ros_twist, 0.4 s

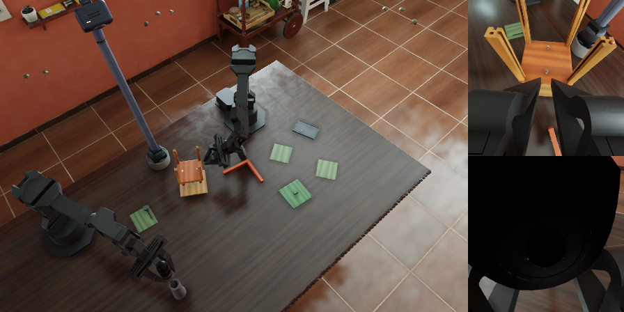R 551 -259 237, 61 22 -76, 35 -94 0, 36. L 240 113 155, -36 -61 -71, -87 50 1, 13. Camera 941 -272 1317, -46 34 -82, 63 77 -3

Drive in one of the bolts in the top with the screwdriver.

right_twist: {linear: {x: -0.002, y: -0.002, z: 0.073}, angular: {x: 0.00, y: 0.00, z: -0.01}}
right_gripper: {position: 0.031}
left_twist: {linear: {x: 0.000, y: 0.000, z: 0.000}, angular: {x: 0.00, y: 0.00, z: 0.00}}
left_gripper: {position: 0.013}
